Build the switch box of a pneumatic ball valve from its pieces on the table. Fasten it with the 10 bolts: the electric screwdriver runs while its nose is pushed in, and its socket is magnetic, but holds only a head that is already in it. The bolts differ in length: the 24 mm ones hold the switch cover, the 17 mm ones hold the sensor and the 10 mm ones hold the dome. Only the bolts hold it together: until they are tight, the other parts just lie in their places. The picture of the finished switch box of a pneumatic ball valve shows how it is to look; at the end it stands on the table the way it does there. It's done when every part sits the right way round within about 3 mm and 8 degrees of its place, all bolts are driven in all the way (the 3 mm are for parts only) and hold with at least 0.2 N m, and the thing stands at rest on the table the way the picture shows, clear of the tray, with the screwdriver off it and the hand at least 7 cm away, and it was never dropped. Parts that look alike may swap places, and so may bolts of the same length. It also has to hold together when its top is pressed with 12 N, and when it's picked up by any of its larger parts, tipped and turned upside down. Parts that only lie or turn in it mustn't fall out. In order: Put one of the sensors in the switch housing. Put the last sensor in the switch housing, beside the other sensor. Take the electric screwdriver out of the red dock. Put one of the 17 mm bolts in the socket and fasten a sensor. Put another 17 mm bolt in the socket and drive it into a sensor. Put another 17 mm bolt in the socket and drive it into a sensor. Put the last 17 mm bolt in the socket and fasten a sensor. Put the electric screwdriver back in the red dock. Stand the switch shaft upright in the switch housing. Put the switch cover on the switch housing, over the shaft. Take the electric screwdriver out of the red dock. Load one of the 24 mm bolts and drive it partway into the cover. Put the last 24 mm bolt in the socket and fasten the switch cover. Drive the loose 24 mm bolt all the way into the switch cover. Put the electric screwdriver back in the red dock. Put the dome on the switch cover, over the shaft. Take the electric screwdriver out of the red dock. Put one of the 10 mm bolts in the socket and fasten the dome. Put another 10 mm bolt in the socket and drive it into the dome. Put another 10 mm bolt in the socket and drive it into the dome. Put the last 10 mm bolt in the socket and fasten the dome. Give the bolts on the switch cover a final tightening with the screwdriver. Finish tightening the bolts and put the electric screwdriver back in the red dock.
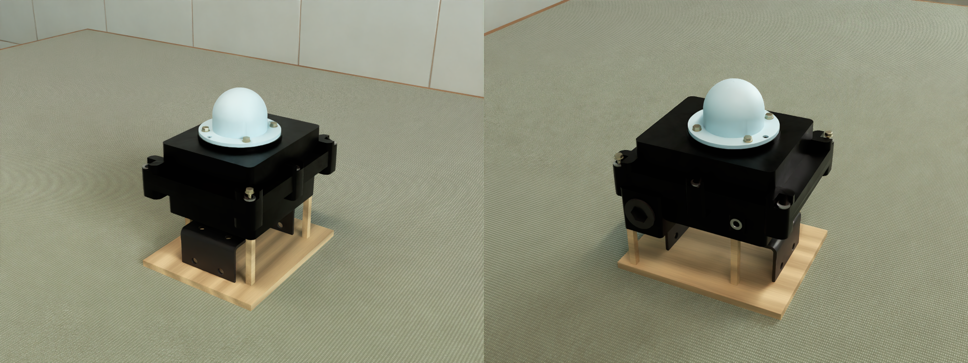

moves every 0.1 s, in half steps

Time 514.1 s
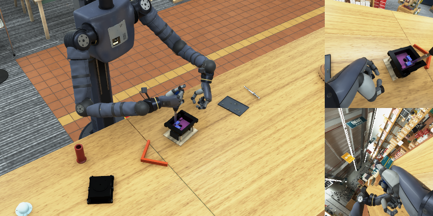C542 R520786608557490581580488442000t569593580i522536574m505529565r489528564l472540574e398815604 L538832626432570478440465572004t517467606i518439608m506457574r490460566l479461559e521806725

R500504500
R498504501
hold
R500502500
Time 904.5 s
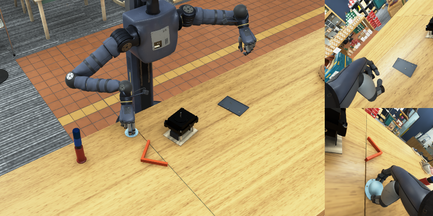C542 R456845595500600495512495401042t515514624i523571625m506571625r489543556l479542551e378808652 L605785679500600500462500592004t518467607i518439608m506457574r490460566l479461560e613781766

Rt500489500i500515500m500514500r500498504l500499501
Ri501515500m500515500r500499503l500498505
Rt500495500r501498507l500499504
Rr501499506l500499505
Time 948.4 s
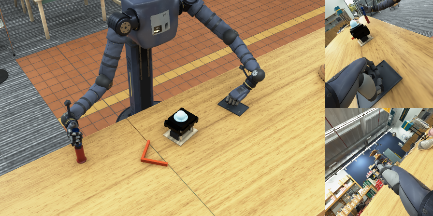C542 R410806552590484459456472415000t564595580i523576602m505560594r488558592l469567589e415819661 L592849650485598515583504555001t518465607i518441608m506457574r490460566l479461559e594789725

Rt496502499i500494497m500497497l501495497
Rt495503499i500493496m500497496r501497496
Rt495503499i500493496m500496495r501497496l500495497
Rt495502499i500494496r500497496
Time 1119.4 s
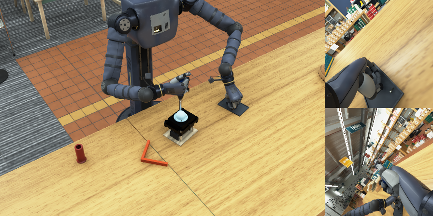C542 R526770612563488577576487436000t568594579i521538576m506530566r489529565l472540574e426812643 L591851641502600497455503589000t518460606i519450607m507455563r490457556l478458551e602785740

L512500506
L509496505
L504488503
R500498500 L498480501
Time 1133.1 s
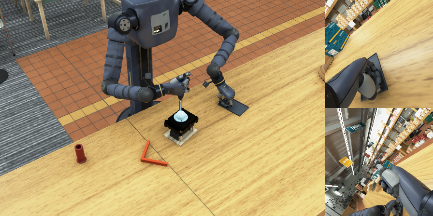C542 R526770612563488577576487436000t568594579i521538576m506530566r489529565l472540574e426812643 L583852646501600499421501562000t518460605i519447607m506457566r490460558l479460553e597791736

L508500494m500499501r500499500
L504500498499500498500i500500499m500500501
L502496499t500501499i500499499m500501500r500501500
L501492502t500502499i500498499
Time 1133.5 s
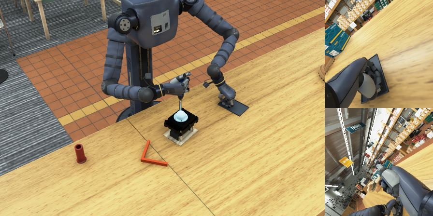C542 R526770612563488577576487436000t568594579i521538576m506530566r489529565l472540574e426812643 L584851646502600498421503562000t518461605i519446606m506457566r490459559l479459553e597791735

L501488502t500503500i500497500
L501486502i499496501m500500502r500500502l500500502
L498486501t500502501m500499504r500501503l500502503
L498490501t500502501m500500506r500502503l501502503
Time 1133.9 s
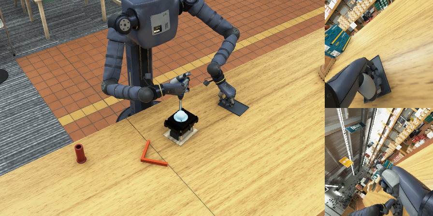C542 R526770612563488577576487436000t568594579i521538576m506530566r489529565l472540574e426812643 L584849646502600498421503562000t518463605i518442607m506457568r490460561l479461555e597790736

Li500499501r500501503l501502503
L501500502m500500504l500500502
Lr500500502l500500502
Lr500500502
Lm500500501l500500501
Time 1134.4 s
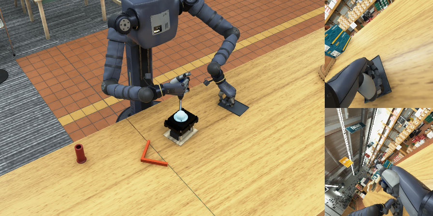C542 R526770612563488577576487436000t568594579i521538576m506530566r489529565l472540574e426812643 L584848646502600498421503562001t518465606i518441608m506457573r490461565l479462558e598790736

Lr500499501l500499501
Lr500499501
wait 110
L500494500499502498500t500496500i501505500
L500486500499506498500e509486500
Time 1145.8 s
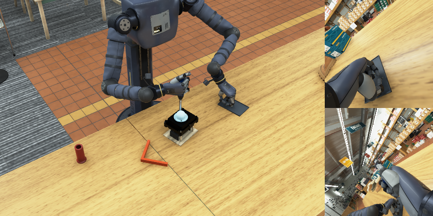C542 R526770612563488577576487436000t568594579i521538576m506530566r489529565l472540574e426812643 L584848646503600498422503563000t518463606i519443608m506457574r490460566l479461559e598790736

L501482502500512500500i500505500
L503482505500522500500t500498500i500504499
L504486509500530500500t500498500
L502490510498536501500t499497500
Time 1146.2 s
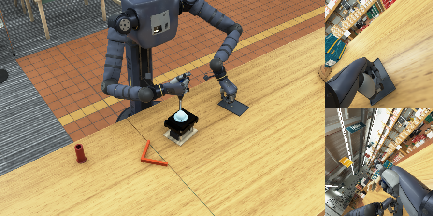C542 R526770612563488577576487436000t568594579i521538576m506530566r489529565l472540574e426812643 L585844647503600498435503576000t518461606i519447608m506457574r490460566l479461559e601786739

L503494512498536501500t499496500i500502500
L502494513500536500500t500500499i500502499
L501494511500536500500t501497498i501505498m500499498r500499498l500500499
L501494511498536501500t501494497i501507496m500500497r500500497l500500497
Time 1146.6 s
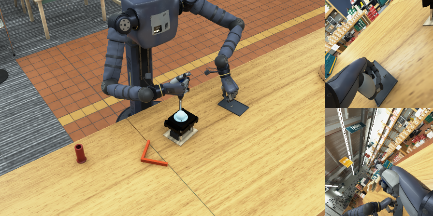C542 R526770612563488577576487436000t568594579i521538576m506530566r489529565l472540574e426812643 L585843649502600497458504591000t518460606i519448608m507457573r490460565l479461559e605782746

L502496513499536503500t501494497i501507496m500500497r500500497l501500497
L502498513501536502500m500500497r500500497e516470519
L503498512500536500500t501494497m500500497r500500497l501499498
L505498511500536500500m500500497r500500497l500500498
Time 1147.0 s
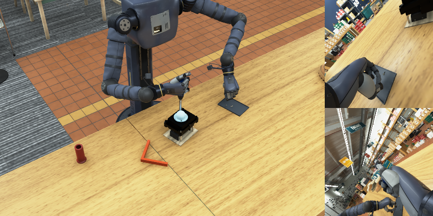C542 R526770612563488577576487436000t568594579i521538576m506530566r489529565l472540574e426812643 L585843652501600497484503599000t517459606i519449608m507457569r490460561l479460555e608776751

L503498512500536500500m500500497r500500497l500500498
L503498512500536500500m500500497r500499497l500500498
L502498513498536501500m500500497l500499498
L503498512498536501500m500500497r500499498l500499498
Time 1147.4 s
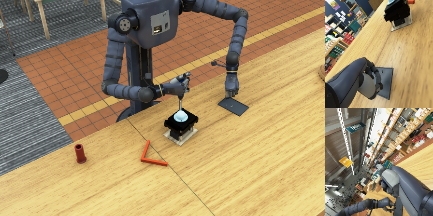C542 R526770612563488577576487436000t568594579i521538576m506530566r489529565l472540574e426812643 L586843654500600496512504599000t517459606i519449608m507456565r490459558l479460553e610770753

L503498512500536500500m500499498
L502498510500536500500m500499498r499499499l500499499
L503498512500536500500m500499499r499499499l500499499
L503500512500536500500e502492495
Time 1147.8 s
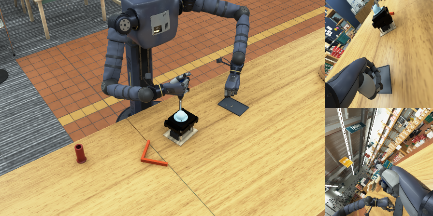C542 R526770612563488577576487436000t568594579i521538576m506530566r489529565l472540574e426812643 L587842657499600496538504593000t517459606i519449608m507455563r490458557l478459551e611766753

L503502512500536500500r500499499
L502502513500536500500r500499499
L502502513500536500500
L502500510500538500500
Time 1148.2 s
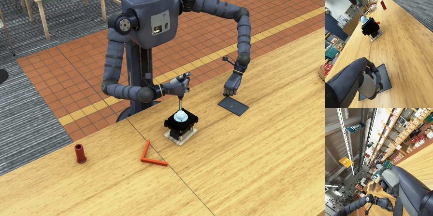C542 R526770612563488577576487436000t568594579i521538576m506530566r489529565l472540574e426813643 L587843659498600497561504579000t517459606i519449608m507455563r490457556l478458551e611768752

L501502511500538500500
L502502513500536500500
L502502514500536500500
L503502512500536500500e495504480
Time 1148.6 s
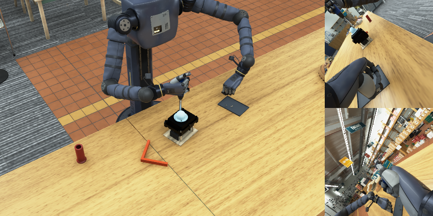C542 R526770612563488577576487436000t568594579i521538576m506530566r489529565l472540574e426813643 L588843662497600497581504559000t517459606i519449608m507455563r490457556l478458551e610770750

L504504509500536500500
L503506512500536500500
L502510513500534500500
L502510510500532500500
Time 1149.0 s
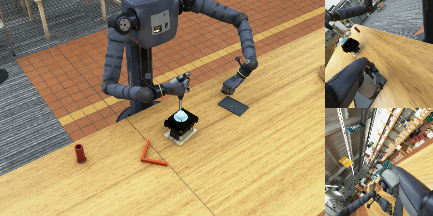C542 R526770612563488577576487436000t568594579i521538576m506530566r489529565l472540574e426812643 L588845664496600498593505536000t517459606i519449608m507455563r490457556l478458551e609772745

L503514505500526500500
L502520504500514500500
L501518502
L500508500
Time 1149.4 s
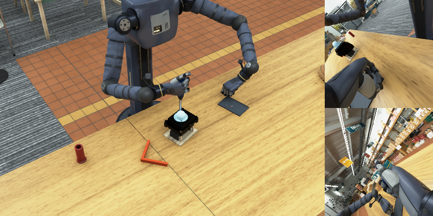C542 R526770612563488577576487436000t568594579i521538576m506530566r489529565l472540574e426812643 L589848665496600498596505527000t517459606i519449608m507455563r490457556l478458551e607774742

hold
L500500500
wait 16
L499502503
L498508505501502497500
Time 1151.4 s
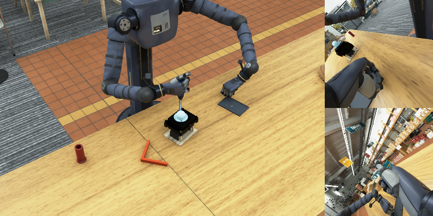C542 R526770612563488577576487436000t568594579i521538576m506530566r489529565l472540574e426812643 L589849665496600498596504527000t517459606i519449608m507455563r490457556l478458551e607774741

L499512503e502496495
L500508496
L503502492
L502500490
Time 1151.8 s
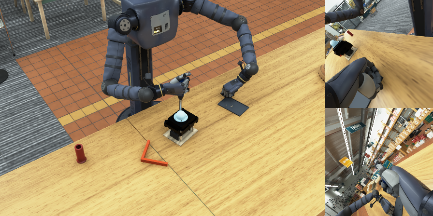C542 R526770611563488577576487436000t568594579i521538576m506530566r489529565l472540574e426813643 L589851664497600499596503526000t517459606i519449608m507455563r490457556l478458551e607774740

L504500489
L502500490
L502502490
L502502490
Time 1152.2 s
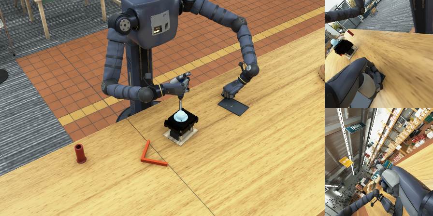C542 R526770612563488577576487436000t568594579i521538576m506530566r489529565l472540574e426813643 L590851661497600499596503526000t518459606i519449608m507455563r490457556l478458551e606775737

L505502491
L504502489
L501502488
L502502490
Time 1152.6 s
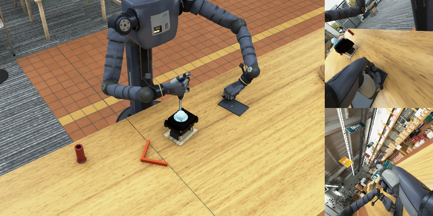C542 R526770612563488577576487436000t568594579i521538576m506530566r489529565l472540574e426813643 L590851659497600499596503526000t517459606i519449608m507455563r490457556l478458551e605775735

L503498492
L503492492
L501484493
L499480498
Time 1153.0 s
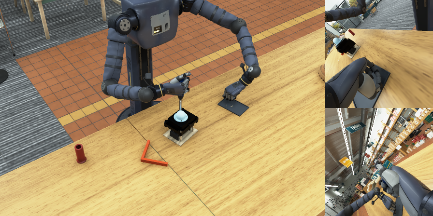C542 R526770612563488577576487436000t568594579i521538576m506530566r489529565l472540574e426813643 L591849657497600499596503526000t517459606i519449608m507455563r490457556l478458551e605775733

L499482503
L499490503
hold
hold
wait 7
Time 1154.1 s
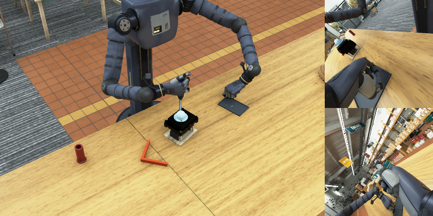C542 R526770612563488577576487436000t568594579i521538576m506530566r489529565l472540574e426813643 L591848658497600499596503526000t517459606i519449608m507455563r490457556l478458551e605774734

hold
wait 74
L499492503500496500500t501496497i501503497m500500502r500500501l500500501
L499486503501492502500t500501499i500498499m500500504r500502506l500501503
L501488502501482502500t500505500i499493500m499501510r500502505l500501505
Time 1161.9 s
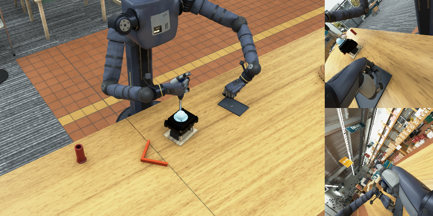C542 R526770612563488577576487436000t568594579i521538576m506530566r489529565l472540574e426813643 L591846658496600499595504531000t518460606i519447607m507455566r490459559l478459553e606773735

L502494499504472503500t500506501i499493501r500502508l501502507
L503500501504466505500m500502505
L503500501503462505500m500500502r500500504l501501503e509494529
L502500499502462504500m500500502
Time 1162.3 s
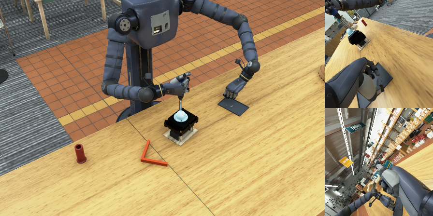C542 R526770612563488577576487436000t568594579i521538576m506530566r489529565l472540574e426813643 L591846658493600500583505555001t518465607i519441608m506457573r490460565l479461559e608773741

L502500499502462504500l500500501
L501502502502462504500
L500500500502464504500
L500498500503464505500
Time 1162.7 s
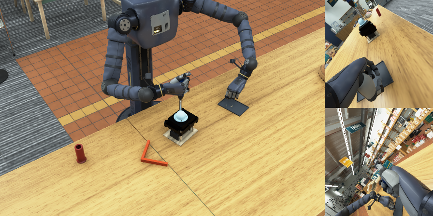C542 R526770612563488577576487436000t568594579i521538576m506530566r489529565l472540574e426812643 L591846658490600500565506576002t518465607i519441608m506457574r490460566l479461560e609772747

L500498500503462505500
L503500501502462504500e507482519
L502500499502464504500
L500498500502464504500
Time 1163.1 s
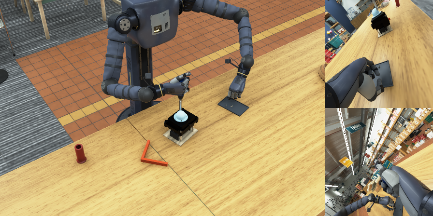C542 R526770612563488577576487436000t568594579i521538576m506530566r489529565l472540574e426812643 L591846657487599499541507591002t518465607i519441608m506457574r490460566l479461560e610769751

L499500503504462505500
L503498501504462505500
L502500499502462504500
L502500499502462504500
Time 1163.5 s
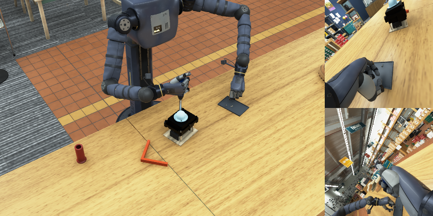C542 R526770612563488577576487436000t568594579i521538576m506530566r489529565l472540574e426812643 L592846657485599497513505599002t518465607i519441608m506457574r490460566l479461560e612764753

L501500502503462505500
L501500502504462505500
L501500502504462505500
L500500500503462505500
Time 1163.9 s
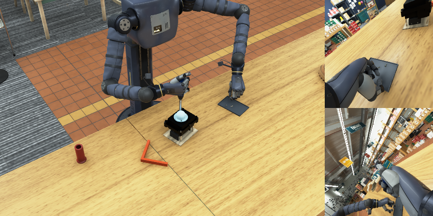C542 R526770612563488577576487436000t568594579i521538576m506530566r489529565l472540574e426812643 L592846658482598495485502599002t518465607i519441608m506457574r490460566l479461560e612764755

L503502501502462504500
L503500501504464503500
L502500499504466503500
L500508500501476502500
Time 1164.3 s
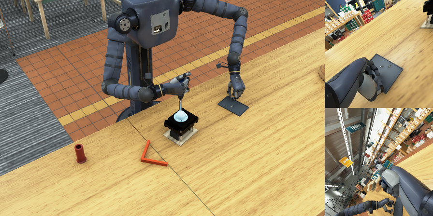C542 R526770612563488577576487436000t568594579i521538576m506530566r489529565l472540574e426812643 L592846657482598492460500592002t518465607i519441608m506457574r490460566l479461560e610770757

L499518503501488502500
L499516503500496500500
hold
hold
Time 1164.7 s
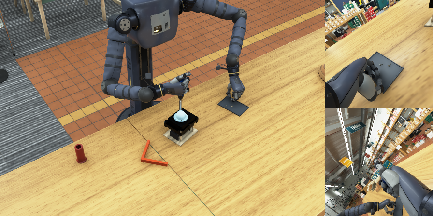C542 R526770612563488577576487436000t568594579i521538576m506530566r489529565l472540574e426812643 L592849658482598491457500590002t518465607i519441608m506457574r490460566l479461560e609773757

hold
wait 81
L500494500500498500500
L502484499500492500500
L504482498499484498500e502496499
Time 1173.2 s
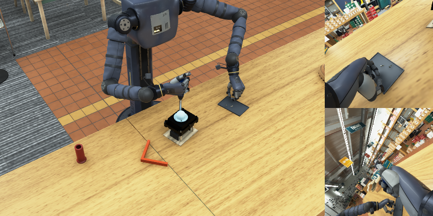C542 R526770612563488577576487436000t568594579i521538576m506530566r489529565l472540574e426812643 L592847657482598491453500588002t518465607i519441608m506457574r490460566l479461560e609772757

L503488496499476498500
L504490494498468496500
L506494495498464496500
L508494494498464496500
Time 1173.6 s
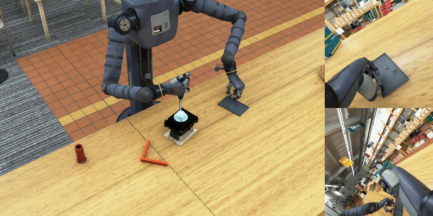C542 R526770612563488577576487436000t568594579i521538576m506530566r489529565l472540574e426812643 L594845656487598486433502574002t518465607i519441608m506457574r490460566l479461560e609775756

L509496496498464496500
L509496496498464496500
L508498494498466496500
L506498493498466496500e491516471
